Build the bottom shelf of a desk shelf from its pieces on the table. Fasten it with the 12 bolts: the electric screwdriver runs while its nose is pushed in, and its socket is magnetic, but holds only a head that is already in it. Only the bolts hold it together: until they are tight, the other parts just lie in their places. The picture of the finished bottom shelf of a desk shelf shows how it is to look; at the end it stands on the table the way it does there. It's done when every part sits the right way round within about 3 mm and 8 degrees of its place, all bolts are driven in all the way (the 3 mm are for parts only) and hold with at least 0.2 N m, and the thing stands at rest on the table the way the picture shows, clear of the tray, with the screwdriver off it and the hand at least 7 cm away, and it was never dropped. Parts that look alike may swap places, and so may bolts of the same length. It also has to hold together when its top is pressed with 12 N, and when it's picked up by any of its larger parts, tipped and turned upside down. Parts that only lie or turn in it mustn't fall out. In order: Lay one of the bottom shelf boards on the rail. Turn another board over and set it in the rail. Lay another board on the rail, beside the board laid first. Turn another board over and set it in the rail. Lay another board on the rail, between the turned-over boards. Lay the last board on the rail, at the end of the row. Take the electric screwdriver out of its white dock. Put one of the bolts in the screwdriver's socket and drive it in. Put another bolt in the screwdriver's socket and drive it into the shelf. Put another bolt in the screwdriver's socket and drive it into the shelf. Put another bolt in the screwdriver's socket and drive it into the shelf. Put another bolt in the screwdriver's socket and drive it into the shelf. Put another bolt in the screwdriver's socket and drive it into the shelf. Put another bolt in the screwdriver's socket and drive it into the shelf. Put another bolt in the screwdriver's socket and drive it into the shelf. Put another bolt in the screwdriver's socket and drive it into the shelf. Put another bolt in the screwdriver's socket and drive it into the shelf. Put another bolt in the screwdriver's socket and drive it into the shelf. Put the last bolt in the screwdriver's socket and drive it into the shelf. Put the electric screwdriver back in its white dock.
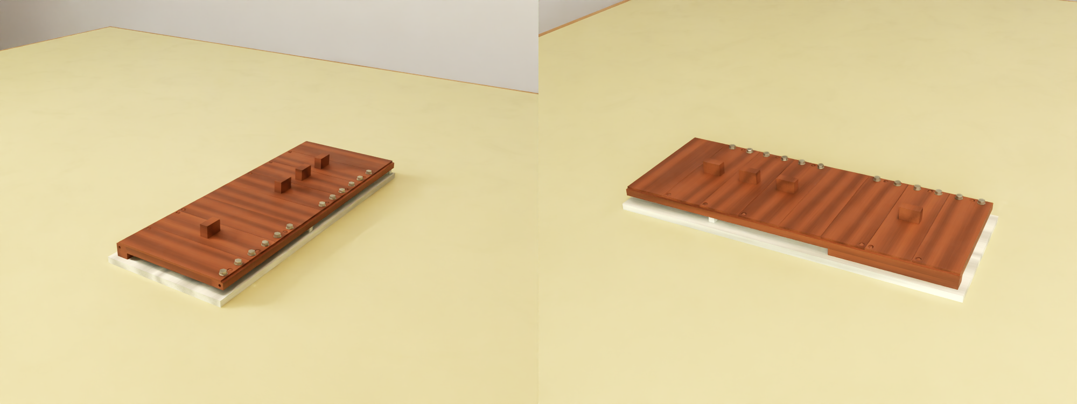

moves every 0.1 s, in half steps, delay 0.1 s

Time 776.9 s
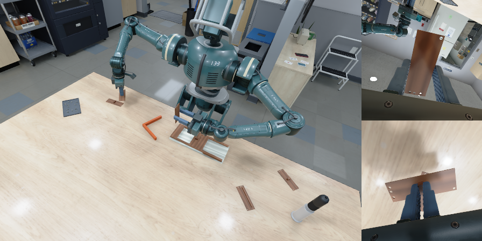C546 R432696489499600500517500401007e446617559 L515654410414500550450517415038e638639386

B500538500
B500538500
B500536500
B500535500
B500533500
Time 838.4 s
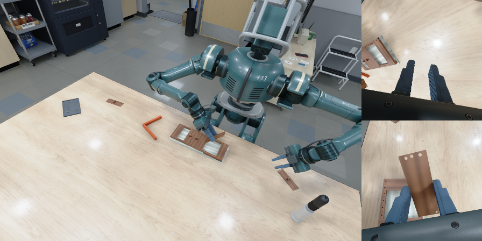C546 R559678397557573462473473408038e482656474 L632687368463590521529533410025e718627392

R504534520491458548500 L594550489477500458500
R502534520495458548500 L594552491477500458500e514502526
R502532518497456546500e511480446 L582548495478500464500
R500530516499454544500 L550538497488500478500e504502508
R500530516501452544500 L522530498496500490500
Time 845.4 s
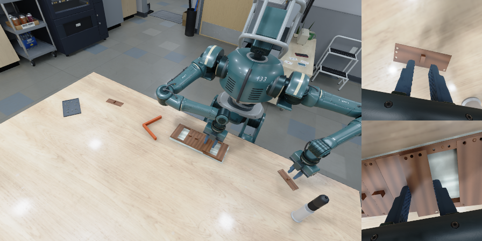C546 R560708409488599500587510452038e497651440 L657703365500600500536500407025e721627397

hold
R502502502
hold
R502502504502500498500
R500502502504500498500
R500502502504500498500
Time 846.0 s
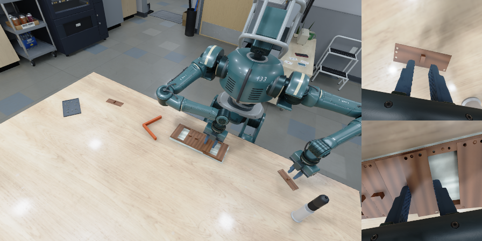C546 R560709410489599501587510452038e497652440 L657703365500600500536500407025e721627397

R500502502504500496500
R500504502504500496500
R500504500504500498514
R500502500502500500510
hold
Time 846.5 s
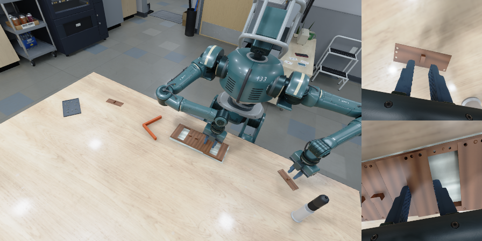C546 R560709410491600504588509453043e497652440 L657703365500600500536500407025e721627397

hold
hold
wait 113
R500494500 L500506500
R500480500 L500516498
R500464500 L500528498
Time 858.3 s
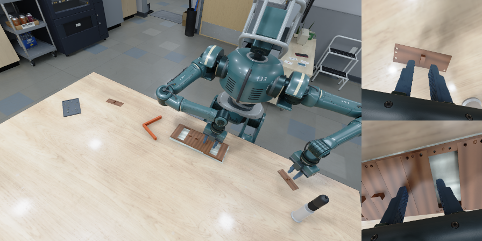C546 R560707410491600504588510453048e496651440 L657705365500600500536500407025e721628396

R500450500 L500536498
R500456500 L498534500498500500500
R500480500 L498524500
L498514500
R500500500
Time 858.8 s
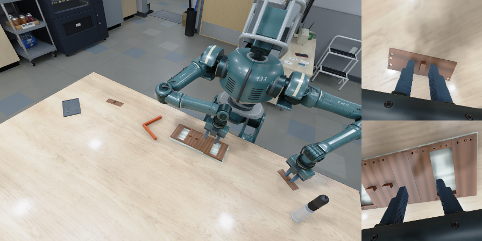C546 R560699410491600504587510453048e496647439 L656712365500600500536500407025e719629394

L500502500
L500502500500500500476
hold
hold
hold
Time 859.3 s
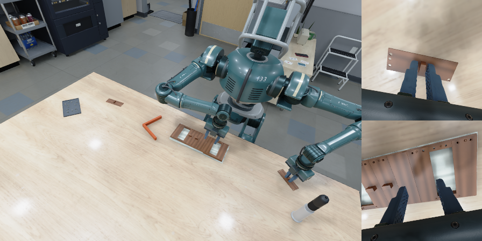C546 R560699410491600504588510453048e496647439 L656713365500600500536500407008e719629393

hold
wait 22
R496500502500502500476 L500496500
R490498506500508500500 L502488500
R478496512498514500500 L498476502
R460492522498524500500 L486460506500504500500
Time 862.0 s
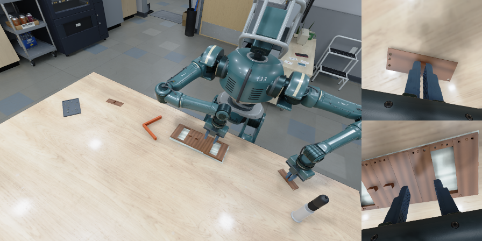C546 R559699411491600504586510450036e495647440 L656712365500600500536500407007e719628394

R442490533496534500500 L466454516500510498500
R425490541496544502500 L440464527500516498500
R417490545496548502500 L418474537500522498500
R415488547496548500500 L411478541500524498500
R417486547496548500500 L413480541500524498500
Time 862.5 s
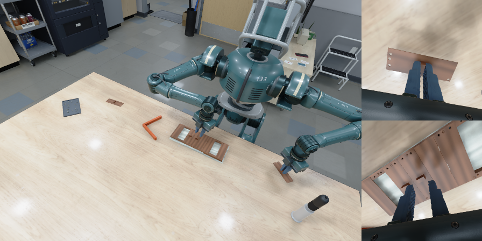C546 R540696421492600503561507421024e480644465 L642701371502600499522499403007e712632382

R417486547498550502500 L411482541500526498500e417518415
R419490547498548502500e481476610 L410484539498526498500
R417490547498548500500 L412486539498524498500e391516425
R417492545496550500500e499470612 L413490543500524498500
R419494545496550500500 L413492545502526498500e381522449
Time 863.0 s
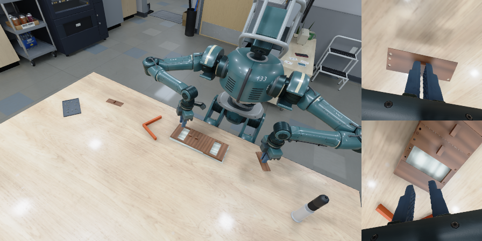C546 R520693432494600503524505403024e476639489 L620697381503600497502497400007e691635364

R417494545496548502500 L411490543500526498500
R417500551498550500500 L411496545500526498500
R415498549498550500500 L411496541500524498500
R417498547498548500500 L411498541500524498500
R417500547498548500500 L411502541500526498500
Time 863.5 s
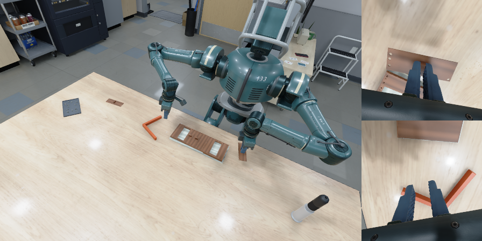C546 R495692447495600503472501404024e482630521 L594695394506600497475498403007e649640354

R415500547498550500500 L411504541500526498500
R411500547498550500500 L416508537500524498500
R413502547498548502500 L428512531502520500500
R415502547498548502500 L446520523502516500500
R417502547498550500500e516496522 L470528514500510500500
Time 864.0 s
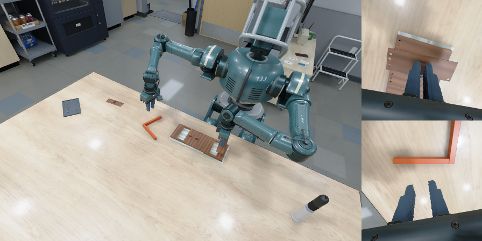C546 R471693460497600503432500427024e488625532 L572698404508600496455500411007e625642359

R417504547496550500500 L488530506e486508506
R417506547498550500500 L496524502
R417508547498548500500 L498514500
R417510545498548500500
R417512547500548500500
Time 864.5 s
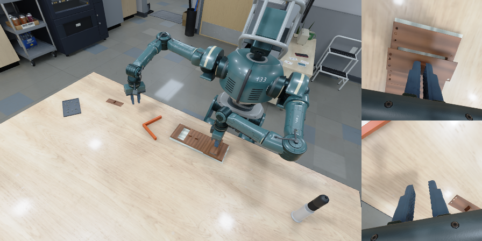C546 R448694473499600501406499466024e489625534 L569704405507600495452500412007e623644360

R417514545500548500500 L502500500
R417516543500548500500
R417516543500550500500
R419516541498548500500
R423516541498546502500
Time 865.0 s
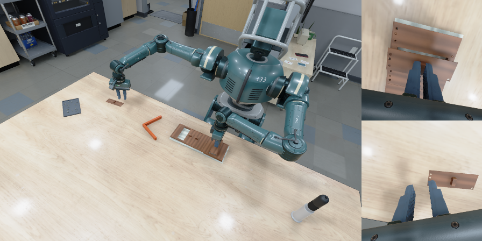C546 R425698485500600501401500512024e485628527 L569704405507600495452499412007e623644360

R436518535500538502500
R462524520502522500500e484510468
R484524506502508500500
R496512500500502502500
R500504500
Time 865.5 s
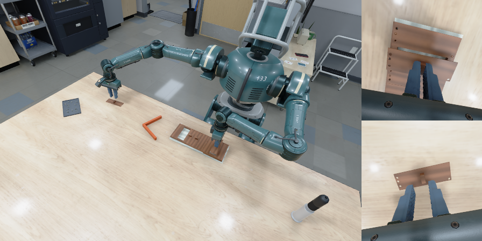C546 R414703492501600501406500535024e481631520 L569704405507600495452500412007e623643360

hold
hold
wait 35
R500502500
R500510500
R500520502
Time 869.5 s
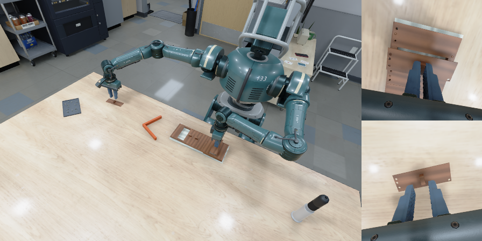C546 R414704491500600501406500535024e481631520 L569704405507600495452500412007e623643360

R498530502
R498536500
R498530498
R500522500
R502512500
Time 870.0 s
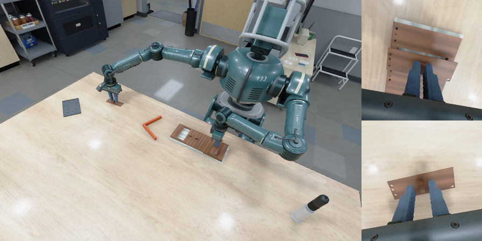C546 R413711492500600501406500535024e481634518 L569704405507600495452500412007e623643360

R500506500
hold
hold
R500500500500500500476
hold
